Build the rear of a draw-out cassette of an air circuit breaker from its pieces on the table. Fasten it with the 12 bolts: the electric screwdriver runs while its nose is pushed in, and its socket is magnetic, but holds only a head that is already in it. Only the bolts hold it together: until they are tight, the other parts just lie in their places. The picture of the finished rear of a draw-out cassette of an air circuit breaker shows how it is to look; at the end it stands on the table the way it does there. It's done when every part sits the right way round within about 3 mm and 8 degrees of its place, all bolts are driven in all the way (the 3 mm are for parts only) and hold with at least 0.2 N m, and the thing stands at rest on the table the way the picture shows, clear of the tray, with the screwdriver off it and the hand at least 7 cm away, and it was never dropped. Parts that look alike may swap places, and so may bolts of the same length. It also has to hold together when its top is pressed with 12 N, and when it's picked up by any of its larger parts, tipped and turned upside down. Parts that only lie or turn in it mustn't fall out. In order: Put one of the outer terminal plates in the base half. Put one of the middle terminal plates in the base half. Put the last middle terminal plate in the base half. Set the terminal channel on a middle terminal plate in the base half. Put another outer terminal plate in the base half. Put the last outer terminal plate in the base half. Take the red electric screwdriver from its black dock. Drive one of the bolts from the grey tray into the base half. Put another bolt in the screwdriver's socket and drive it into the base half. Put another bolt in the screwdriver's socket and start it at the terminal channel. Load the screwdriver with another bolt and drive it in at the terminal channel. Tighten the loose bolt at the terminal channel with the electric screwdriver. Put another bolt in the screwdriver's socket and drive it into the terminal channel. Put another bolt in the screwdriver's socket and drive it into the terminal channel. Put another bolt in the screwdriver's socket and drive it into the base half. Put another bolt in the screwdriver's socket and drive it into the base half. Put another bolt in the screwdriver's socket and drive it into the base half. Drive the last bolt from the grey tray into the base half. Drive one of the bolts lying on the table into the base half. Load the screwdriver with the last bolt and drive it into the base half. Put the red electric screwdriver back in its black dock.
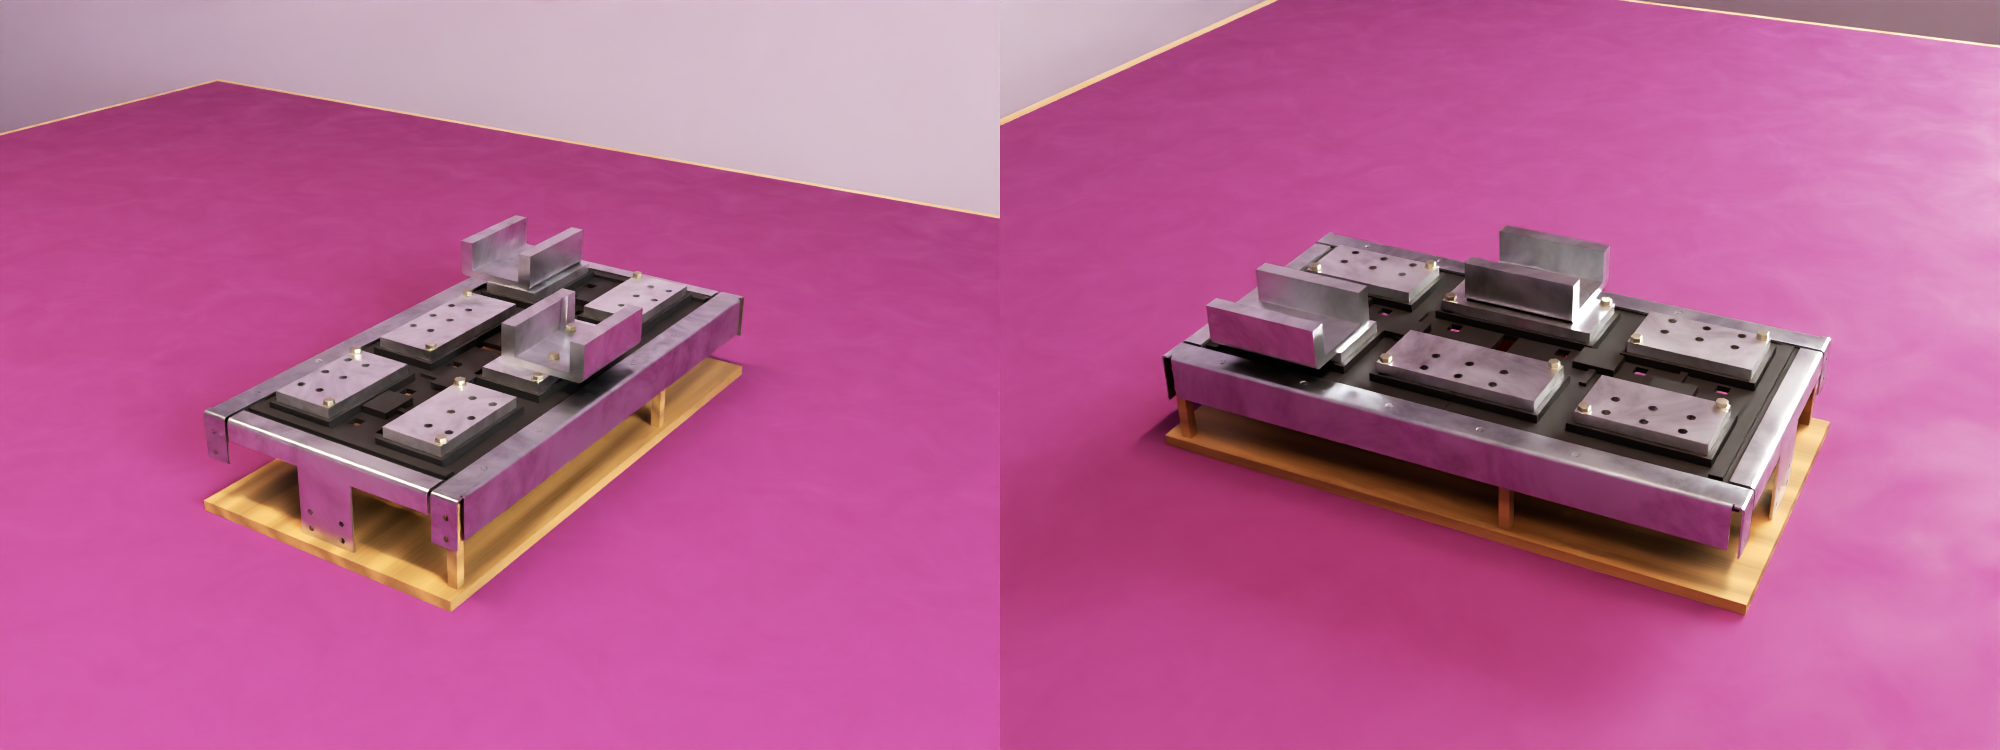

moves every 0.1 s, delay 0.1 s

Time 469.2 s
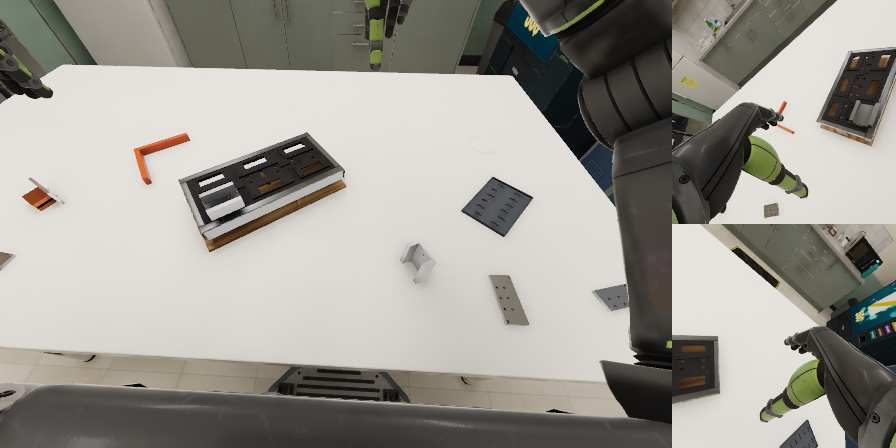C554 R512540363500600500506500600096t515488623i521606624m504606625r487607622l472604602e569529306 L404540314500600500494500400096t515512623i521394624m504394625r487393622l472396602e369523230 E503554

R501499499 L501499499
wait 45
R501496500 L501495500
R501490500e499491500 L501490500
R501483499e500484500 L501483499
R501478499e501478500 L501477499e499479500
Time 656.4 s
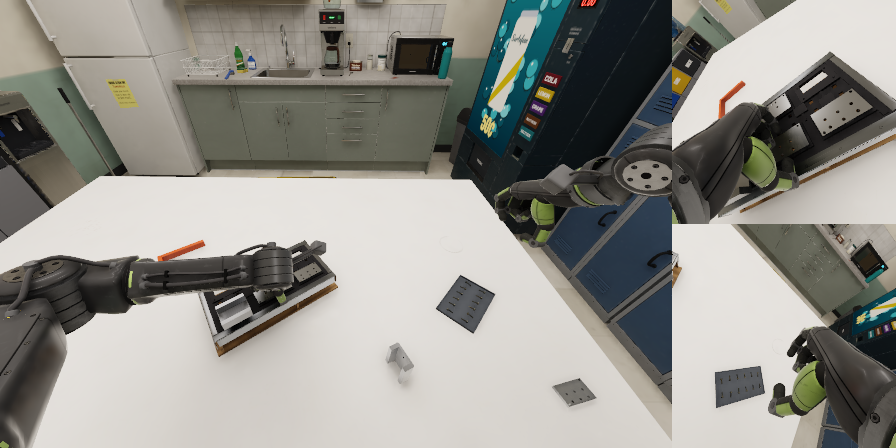C540 R581583341500600500485500599028t516517607i516577608m506544574r490540566l479539559e626560257 L460634344503600501557499418024t516481606i516426608m506456574r490460566l479461560e400575300 E501539

L495485500501502500500
L490476499501505500500
L483469499500509501500
L475463499500514501500e470475481
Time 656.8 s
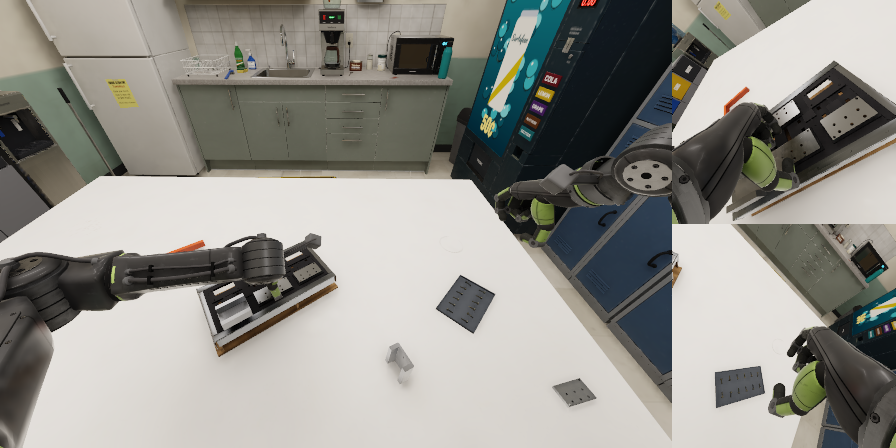C540 R581583341500600500485500599028t516517607i516577608m506544574r490540566l479539559e625560257 L457626344503600502553500415024t516481606i516426608m506456574r490460566l479461560e397573298 E501539

L469460499500517500500
L466460498500518500500
L465462498500518501500
L464463499500517501500
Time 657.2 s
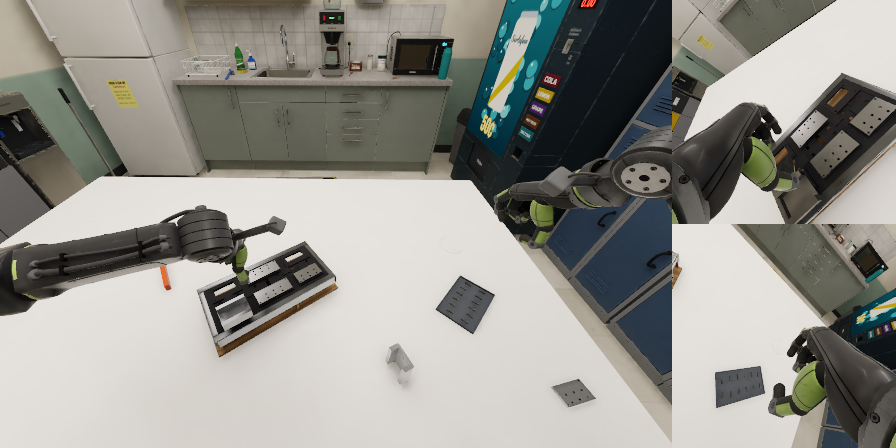C540 R581583341500600500485500599028t516517607i516577608m506544574r490540566l479539559e626560257 L444610344502600501530501405025t516481606i516426608m506456574r490460566l479461560e383563288 E501539

L463464499499517500500
L461464500499518500500
L461463500500519501500
L464465500500519501500
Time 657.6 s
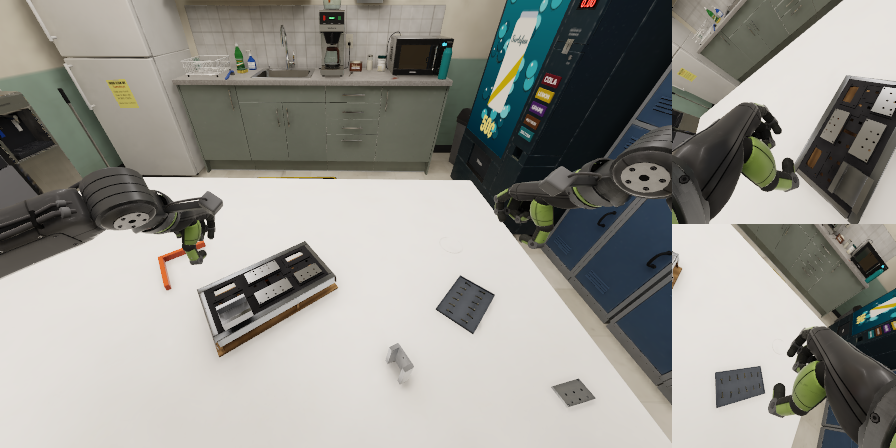C540 R581583341500600500485500599028t516517607i516577608m506544574r490540566l479539559e626560257 L430597345501600500507500400025t516481606i516426608m506456574r490460566l479461560e371557271 E501539

L470469499500517501500
L479478500500513500500
L488487500500508500500
L495494500
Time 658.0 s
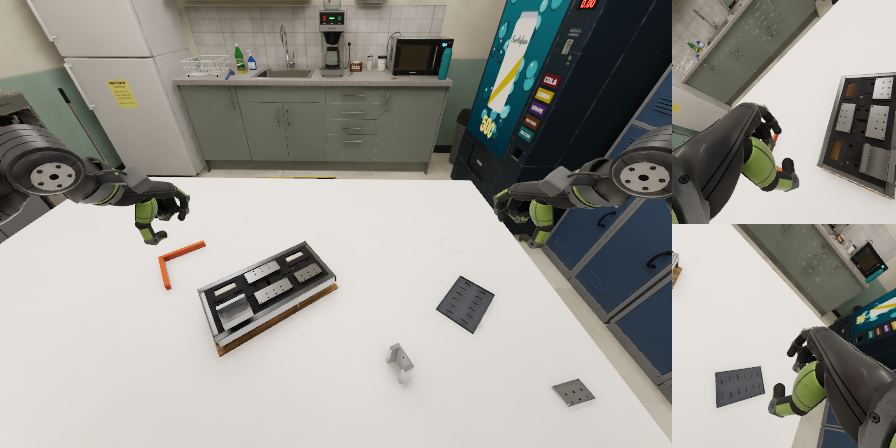C540 R581583341500600500485500599028t516517607i516577608m506544574r490540566l479539559e626560258 L417584345501600500482500402025t516481606i516426608m506456574r490460566l479461560e367555262 E501539

hold
L500499498
L500499498
hold
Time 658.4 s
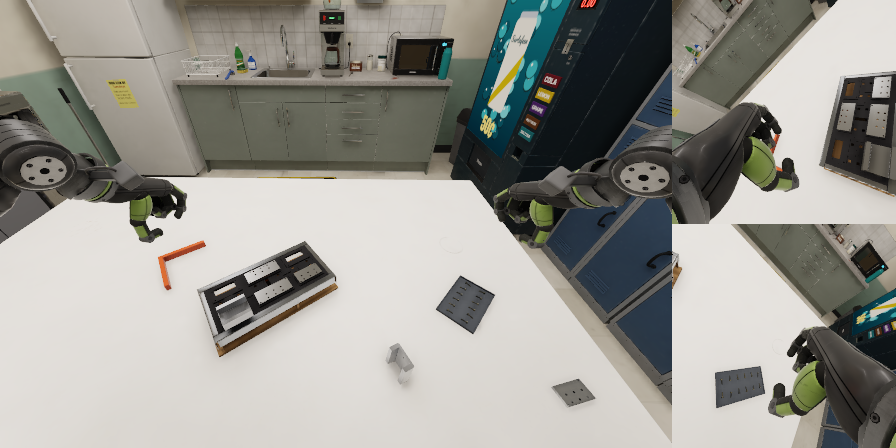C540 R581583341500600500485500599028t516517607i516577608m506544574r490540566l479539559e626560258 L416583345501600500480500402025t516481606i516426608m506456574r490460566l479461560e367555262 E501539

B498497500
B493488500
R502499498 B485475500
B477463500
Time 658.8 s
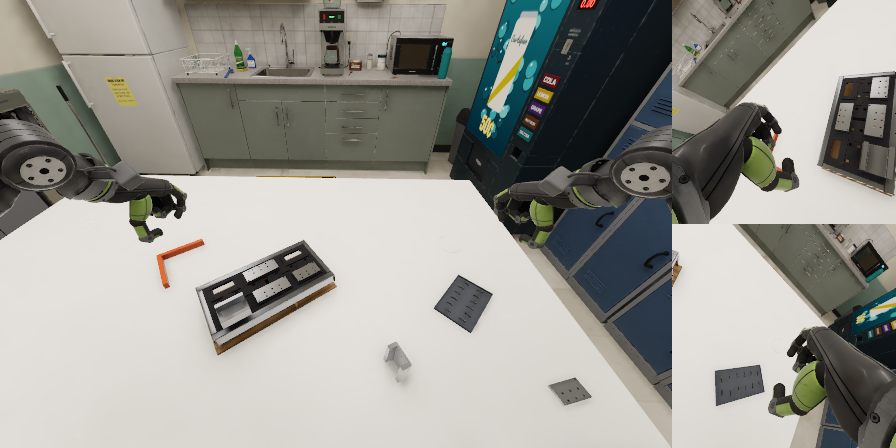C540 R581583340501600500485500599028t516517607i516577608m506544574r490540566l479539559e627560257 L416584345501600499480500402025t516481606i516426608m506456574r490460566l479461560e368555261 E501539

R507499495501500501500 B472456499
B471454499
B474457500
B479466500
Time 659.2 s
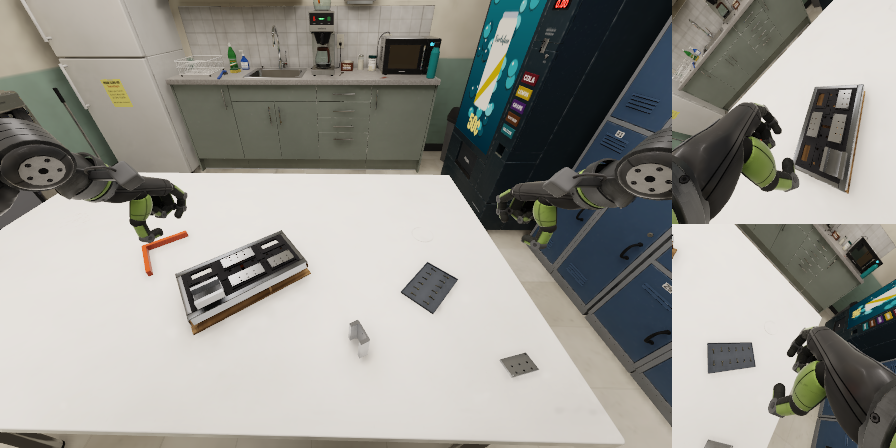C540 R581583341499600501485499599028t516517607i516577608m506544574r490540566l479539559e623560259 L416582345500600500480500402025t516481606i516426608m506456574r490460566l479461560e364555264 E501539

B486478500
hold
R495499502
hold
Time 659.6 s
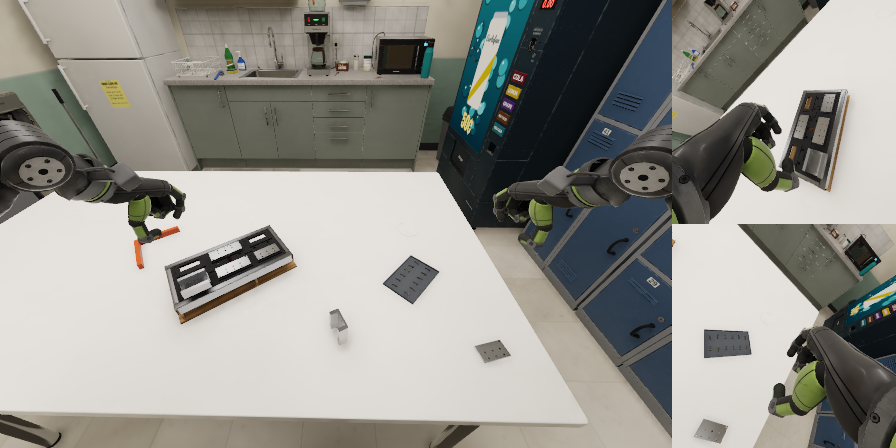C540 R580583341499600501485499599028t516517607i516577608m506544574r490540566l479539559e624560259 L415583345500600500480500402025t516481606i516426608m506456574r490460566l479461560e365555262 E501539

hold
hold
hold
hold
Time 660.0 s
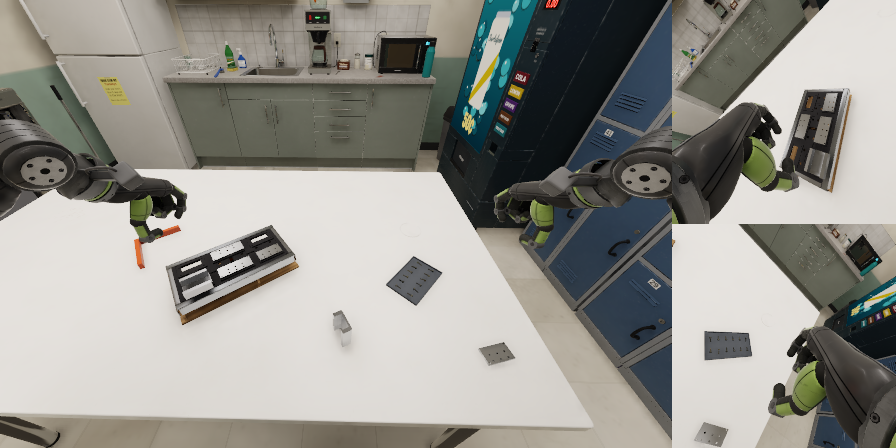C540 R581583341500600501485499599028t516517607i516577608m506544574r490540566l479539559e626560257 L416583345501600500480500402025t516481606i516426608m506456574r490460566l479461560e367555261 E501539

hold
hold
hold
hold
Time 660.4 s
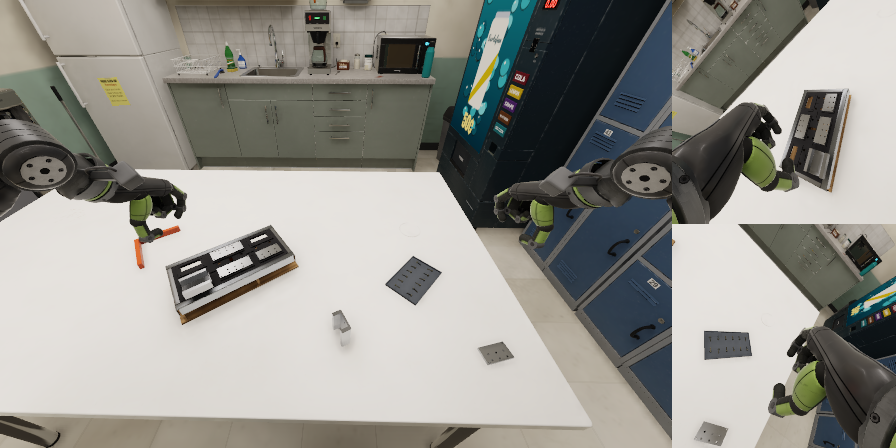C540 R581583341500600501485499599028t516517607i516577608m506544574r490540566l479539559e626560257 L416583345501600500480500402025t516481606i516426608m506456574r490460566l479461560e367555262 E501539

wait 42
Rt500498502i500502504m500500502
Rt501493511i501510513m499503518
Rt501483516i503520516m499516538
Rt498476514i507524512m500548547
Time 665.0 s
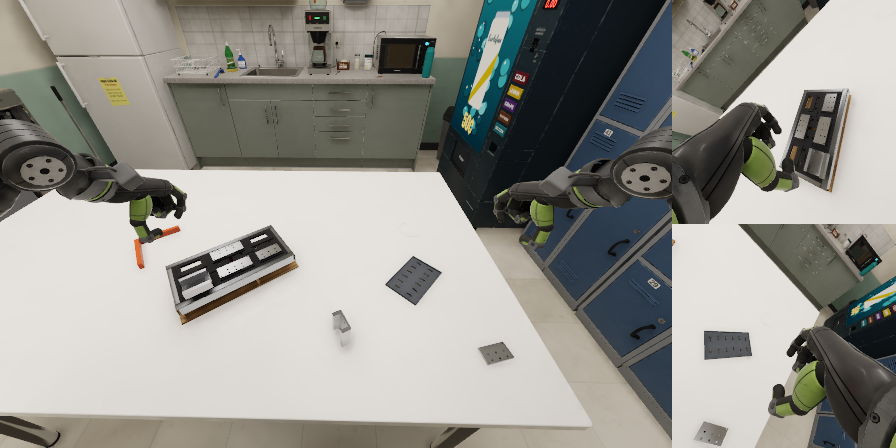C540 R581583341500600501485499599032t517515610i516581613m506543579r490540566l479539559e626560257 L416583345501600500480500402025t516481606i516426608m506456574r490460566l479461560e367555262 E501539

Rt498478506i505514505m501559533
Ri505504501m501545514
Ri502502499m501523500
Ri502503499
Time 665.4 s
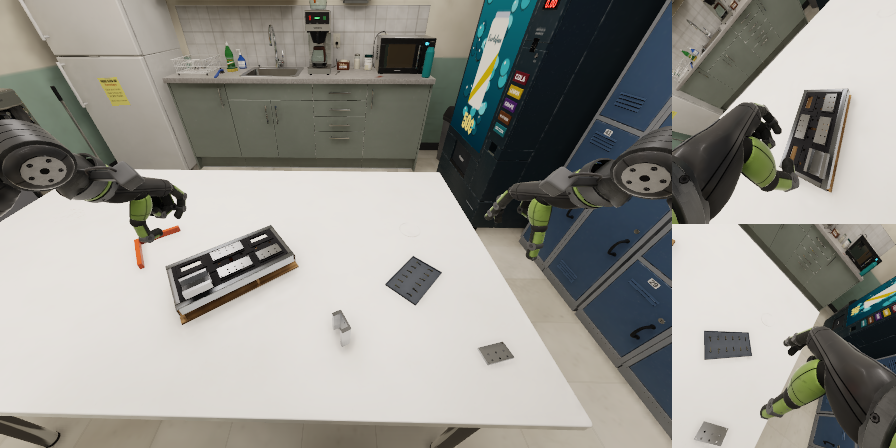C540 R581583341500600501485499599096t515490624i522603625m506599626r490540566l479539559e626560257 L416583345501600500480500402025t516481606i516426608m506456574r490460566l479461560e367555262 E501539

hold
Rm500501500
Rt500502500i500499500m500498500
R499499499i500499500
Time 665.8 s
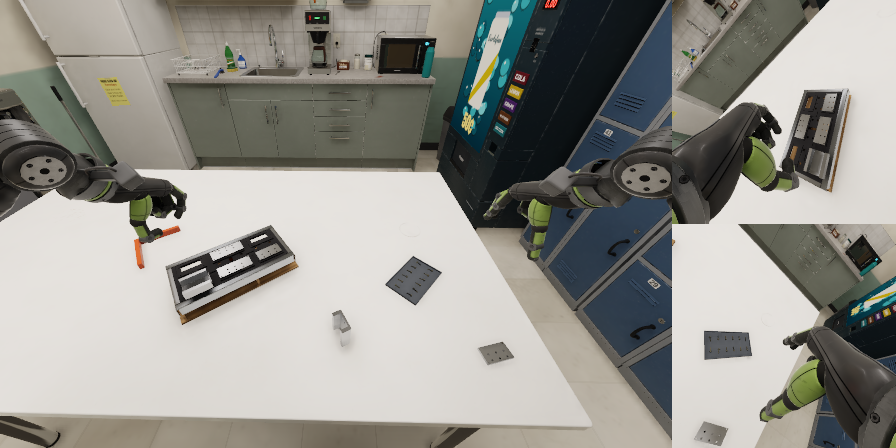C540 R581583341500600501485499599096t515488623i524605625m506606625r490540566l479539559e626560257 L416583345501600500480500402025t516481606i516426608m506456574r490460566l479461560e367555262 E501539

R496499498t500505501i500496500m500495500
R486501495500498500500t500507502i500502500m500498501
R474503492500497500500t500514503i500499500m500495501r500500499l500500499
R463507491500496500500t500527502i500492501m500489501r500500497l500500497
